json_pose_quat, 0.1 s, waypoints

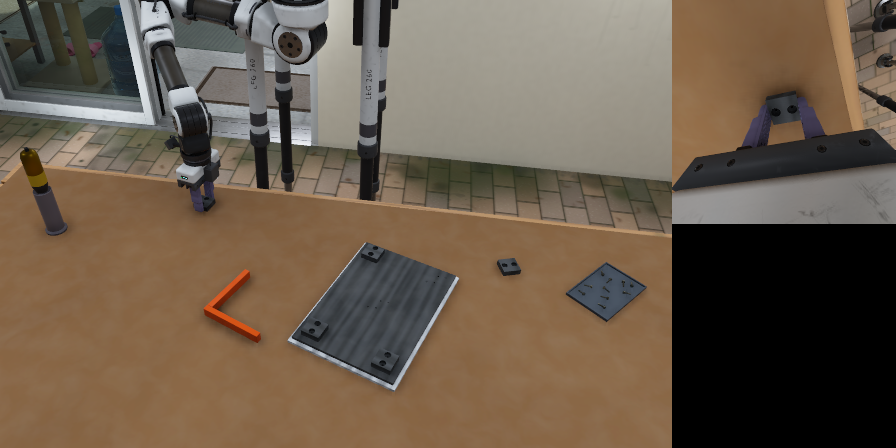R 483 -192 774, 0 0 -100, -98 22 0, 38. Base. Camera 1562 315 1671, -75 -13 -64, -18 98 1
{"arm": {"position": [0.483, -0.192, 0.774], "rotation": [0.001, 0.624, -0.781, 0.000], "gripper": 0.038}, "base": [0.000, 0.000, 0.000]}

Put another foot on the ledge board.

{"arm": {"gripper": 0.000}, "base": [0.000, 0.000, 0.001]}
